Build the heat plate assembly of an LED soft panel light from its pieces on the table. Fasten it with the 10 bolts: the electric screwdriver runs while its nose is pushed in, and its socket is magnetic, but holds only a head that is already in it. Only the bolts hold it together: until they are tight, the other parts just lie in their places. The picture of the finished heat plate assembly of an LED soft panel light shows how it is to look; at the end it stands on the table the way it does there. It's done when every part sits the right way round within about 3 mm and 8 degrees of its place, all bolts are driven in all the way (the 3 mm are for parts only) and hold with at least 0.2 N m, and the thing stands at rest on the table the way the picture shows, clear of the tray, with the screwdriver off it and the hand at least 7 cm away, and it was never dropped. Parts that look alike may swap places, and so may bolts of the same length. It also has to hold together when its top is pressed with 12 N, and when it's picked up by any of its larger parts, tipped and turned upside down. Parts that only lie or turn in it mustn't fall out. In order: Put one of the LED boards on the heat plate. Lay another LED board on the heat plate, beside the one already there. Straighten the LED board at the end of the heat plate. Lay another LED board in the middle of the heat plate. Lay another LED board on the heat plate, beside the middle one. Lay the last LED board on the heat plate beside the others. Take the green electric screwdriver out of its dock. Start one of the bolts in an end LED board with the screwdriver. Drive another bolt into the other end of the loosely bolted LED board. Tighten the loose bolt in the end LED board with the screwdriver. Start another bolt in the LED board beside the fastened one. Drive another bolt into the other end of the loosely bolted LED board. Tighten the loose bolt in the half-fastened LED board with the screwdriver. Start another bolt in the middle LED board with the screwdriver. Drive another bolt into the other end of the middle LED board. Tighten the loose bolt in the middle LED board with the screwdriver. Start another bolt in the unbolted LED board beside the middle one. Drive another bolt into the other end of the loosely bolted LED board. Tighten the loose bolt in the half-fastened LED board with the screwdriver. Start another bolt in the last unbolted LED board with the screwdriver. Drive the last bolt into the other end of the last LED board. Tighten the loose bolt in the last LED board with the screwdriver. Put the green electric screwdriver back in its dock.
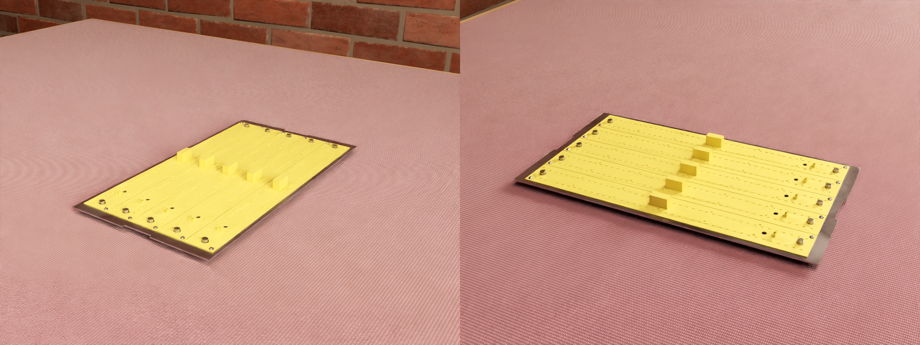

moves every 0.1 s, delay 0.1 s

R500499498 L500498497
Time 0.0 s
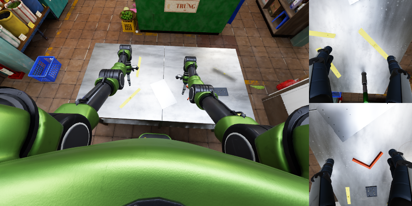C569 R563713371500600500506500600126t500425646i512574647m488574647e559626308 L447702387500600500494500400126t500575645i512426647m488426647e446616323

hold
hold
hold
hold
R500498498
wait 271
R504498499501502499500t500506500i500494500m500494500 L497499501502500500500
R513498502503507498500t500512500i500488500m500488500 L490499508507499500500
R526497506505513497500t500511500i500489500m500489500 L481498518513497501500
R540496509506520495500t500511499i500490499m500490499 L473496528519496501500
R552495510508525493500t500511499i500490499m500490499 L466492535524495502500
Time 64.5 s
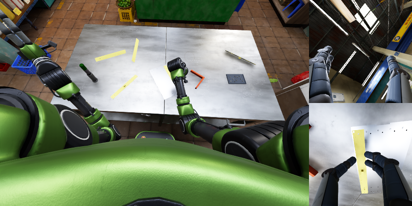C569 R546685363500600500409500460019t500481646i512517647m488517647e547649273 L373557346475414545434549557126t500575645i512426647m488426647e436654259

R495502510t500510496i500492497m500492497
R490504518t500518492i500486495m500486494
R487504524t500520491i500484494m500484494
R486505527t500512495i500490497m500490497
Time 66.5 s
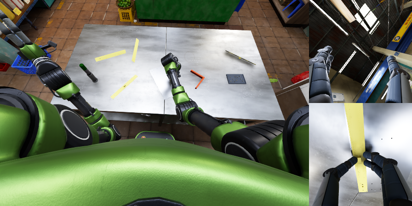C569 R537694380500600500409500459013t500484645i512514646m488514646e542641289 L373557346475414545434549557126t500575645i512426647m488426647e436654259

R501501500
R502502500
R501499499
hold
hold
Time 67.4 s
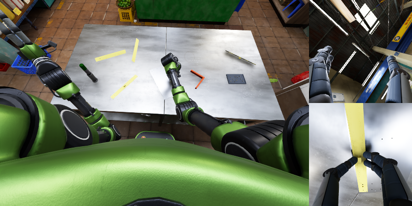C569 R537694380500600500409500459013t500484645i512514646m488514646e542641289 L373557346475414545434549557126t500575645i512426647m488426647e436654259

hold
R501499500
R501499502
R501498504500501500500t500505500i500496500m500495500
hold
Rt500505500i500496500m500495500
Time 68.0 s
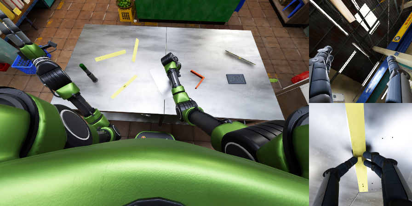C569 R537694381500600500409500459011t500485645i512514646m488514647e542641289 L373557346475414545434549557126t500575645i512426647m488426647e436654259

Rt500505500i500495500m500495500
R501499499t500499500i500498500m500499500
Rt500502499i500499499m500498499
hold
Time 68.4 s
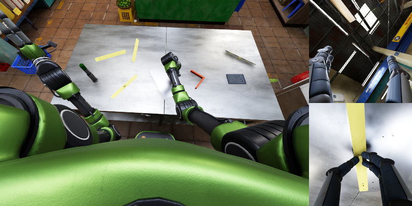C569 R538694381500600500409500460005t500488646i512510647m488510647e542640290 L373557346475414545434549557126t500575645i512426647m488426647e436654259

Rt500505498i500498499m500497499
Rt500504499
hold
hold
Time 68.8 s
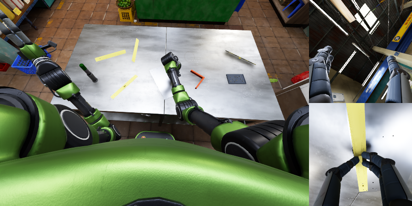C569 R538694381500600500409500460004t500489645i512511647m488510647e542640290 L373557346475414545434549557126t500575645i512426647m488426647e436654259

hold
R500499500
R500498501
R499498501
R500498501
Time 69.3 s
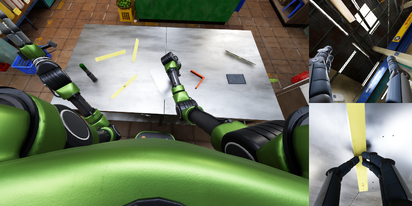C569 R538694381500600500409500460004t500489646i512511647m488510647e542640290 L373557346475414545434549557126t500575645i512426647m488426647e436654259

hold
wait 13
R500500499
hold
hold
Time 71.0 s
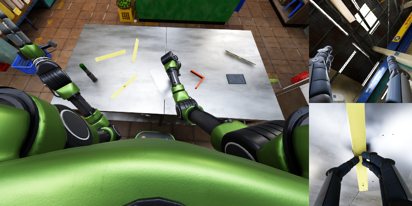C569 R537693382500600500409500460004t500489646i512511647m488510647e542640291 L373557346475414545434549557126t500575645i512426647m488426647e436654259

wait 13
R500499499501499500500
R500499499501498500500
hold
hold
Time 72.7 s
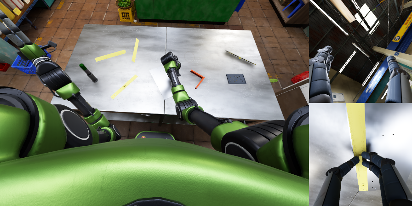C569 R537693382500600500409500458004t500489646i512511647m488510647e542640290 L373557346475414545434549557126t500575645i512426647m488426647e436654259

R500499499500499501500
hold
hold
R501499500500500500500
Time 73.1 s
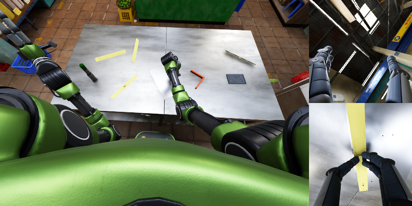C569 R537693382499600500410500457004t500489646i512511647m488510647e542640290 L373557346475414545434549557126t500575645i512426647m488426647e436654259

hold
hold
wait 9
Ri500498500
R501500498500501500500
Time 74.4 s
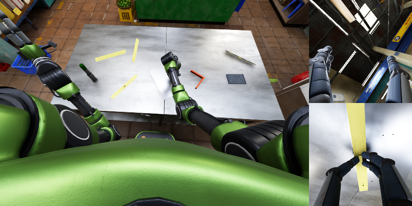C569 R537693382500600500409500458004t500489646i512511647m488510647e542640290 L373557346475414545434549557126t500575645i512426647m488426647e436654259

hold
R500501498500502500500
R500502499
R500503499
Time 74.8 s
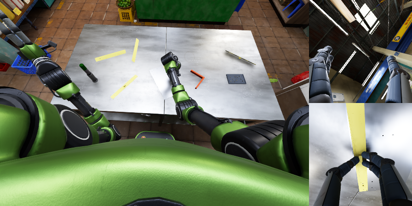C569 R537694382500600500409500458004t500489646i512511647m488510647e542640290 L373557346475414545434549557126t500575645i512426647m488426647e436654259

hold
hold
Ri500498499
hold
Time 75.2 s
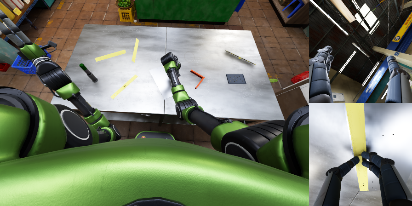C569 R537694382500600500409500459004t500489646i512511647m488510647e542640291 L373557346475414545434549557126t500575645i512426647m488426647e436654259

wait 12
Rt500502499
Rt500501500i500499500m500499500
R501500498t500499500i500501500m500501500
Rt500498500i500502500m500502500
Rt500497500i500504500m500504500
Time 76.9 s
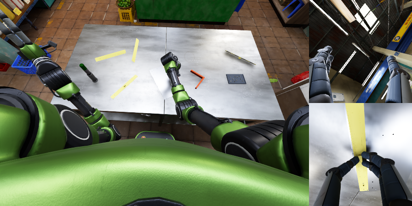C569 R537694382500600500409500459005t500488646i512511647m488510647e542640291 L373557346475414545434549557126t500575645i512426647m488426647e436654259

Rt500496500i500505500m500505500
R500499499t500494500i500505500m500506500
hold
hold
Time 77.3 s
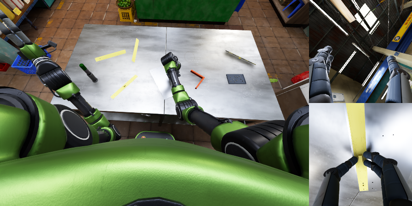C569 R537694381500600500409500459014t500484646i512516647m488515647e542640290 L373557346475414545434549557126t500575645i512426647m488426647e436654259

hold
R501497499
R501490498
R502483494
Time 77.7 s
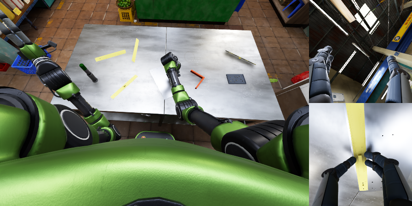C569 R537694382500600500409500459019t500481646i512517647m488517647e542640290 L373557346475414545434549557126t500575645i512426647m488426647e436654259

R505481486
R509485477
R513490471
R516493470
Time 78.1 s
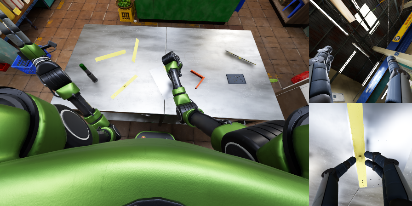C570 R538689378500600501409500459019t500481646i512517647m488517647e543642287 L373557346475414545434549557126t500575645i512426647m488426647e436654259

R516495470
R515496470
R512497473
R510497479
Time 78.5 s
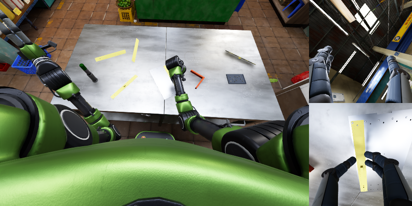C569 R542686368499600501408500460019t500481646i512517647m488517647e544647279 L371557349475414545434549558126t500575645i512426647m488426647e434653261

R506497487
hold
hold
R501500499
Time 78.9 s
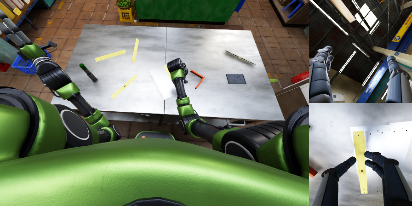C569 R544685364500600500408500460019t500481646i512517647m488517647e545649275 L371557349475414545434549558126t500575645i512426647m488426647e434653262

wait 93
Lt500498500i500502500m500502500
R501491499 L503505498497501503500t500490500i500510500m500510500
R503479499501500500500 L506514498493502506500t500488500i500512500m500512500
R512466498506500499500 L509526498488504511500t500489500i500511500m500511500
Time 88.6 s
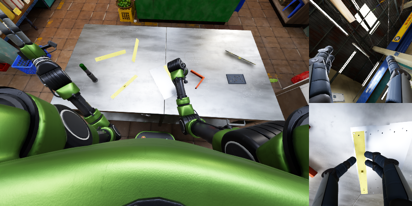C569 R545685363500600500409500459019t500481646i512517647m488517647e547649273 L373558346476414545434549557124t500571646i512430647m488430647e436654259

R524458494512501497500 L512534497484506515500t500489500i500511500m500511500
R536455491517501496500 L515541496480507518500t500489500i500511500m500511500
R544452491521501495500 L517544496478508520500t500489500i500511500m500511500
R547452491522501495500 L518546496477509522500t500489500i500511500m500511500
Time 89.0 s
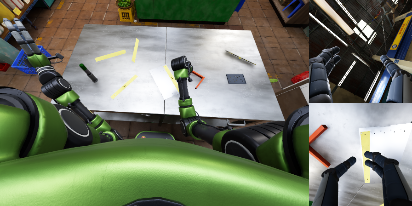C570 R552673362502599511409507460019t500481646i512517647m488517647e549650269 L377569346491421561430548553094t500556646i512445647m488445647e441655251

R547451491523501495500 L518546497476509523500t500489500i500511500m500511500
R547451491523501495500 L518547498476509523500t500489500i500511500m500511500
R547451490523501495500 L518548499476509522500t500489500i500512500m500512500
R547451490524501495500 L518549499476509522500t500488500i500512500m500512500
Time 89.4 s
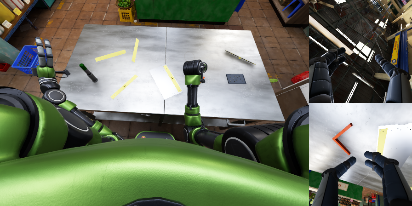C569 R566656361508593537409522465019t500481646i512517647m488517647e550653261 L381585349516442580423543547067t500543646i512459647m488459647e443654250

R546450491524501494500 L518548499476509522500t500498499i500502499m500502499
R546451491524501494500 L518548499476509522500t500488497i500509498m500509498
R548453491523501494500 L518547500476509522500t500476493i500519496m500519496
R549455490523501495500 L518547499476509522500t500466487i500527492m500527492
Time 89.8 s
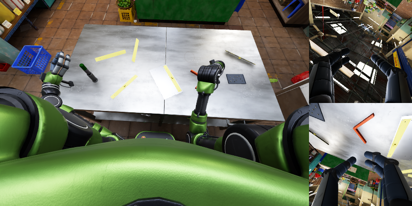C569 R582638359514578561410536474019t500481646i512517647m488517647e552654252 L388602349536472589418535545048t500533645i512468646m488468646e444654250

R549454490524501495500 L518547498476509522500t500505502i500498501m500498501
R548454489524502495500 L519547498476509522500i500488504m500488504
R547453489524502495500 L519546500476509522500
R547453489524502495500 L519546502475508522500t500508502
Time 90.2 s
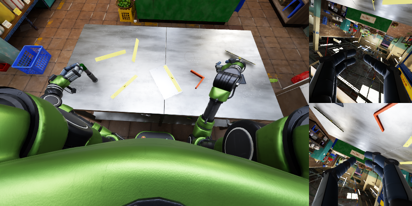C569 R598622356518558579413547486019t500481646i512517647m488517647e553654247 L394620349548508587414525545026t500521643i512478645m488478645e443654250

R547454490524501495500 L520546504475508521500
R547455491523501495500 L520547504476508521500
R547455491523501495500 L521548504476509521500
R544457491521502495500 L520549502476509522500
